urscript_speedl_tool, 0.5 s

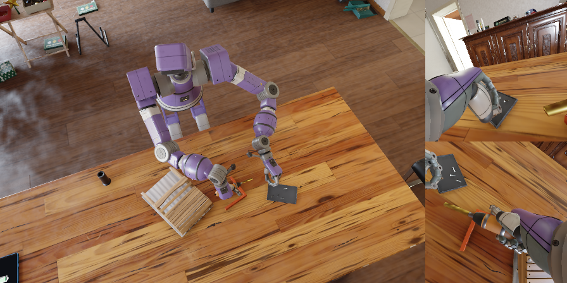R -48 1559 710, -13 83 55, 35 55 -76, 0, tips 66 96 79, 21 31 75, 5 28 62, -11 27 54. L 185 1586 730, -6 87 -48, -68 32 66, 0, tips 18 -40 106, 20 -51 108, 7 -45 63, -10 -43 56. Base. Camera 2397, -6 84 53, 100 7 0

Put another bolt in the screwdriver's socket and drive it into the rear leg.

speedl(in_tool([0.000, 0.000, 0.000, 0.00, 0.00, 0.00]), a=5) # right
rq_move(255) # right
set_thumb([0.000, 0.000, 0.000]) # right
set_index([0.000, 0.000, 0.000]) # right
set_middle([0.000, 0.000, 0.000]) # right
set_ring([0.000, 0.000, 0.000]) # right
speedl(in_tool([0.066, 0.100, -0.055, 0.27, 0.25, 0.35]), a=5) # left
rq_move(254) # left
set_thumb([0.000, 0.000, 0.000]) # left
set_index([0.000, 0.000, 0.000]) # left
set_middle([0.000, 0.000, 0.000]) # left
set_ring([0.000, 0.000, 0.000]) # left
set_base([0.000, 0.000, 0.000])
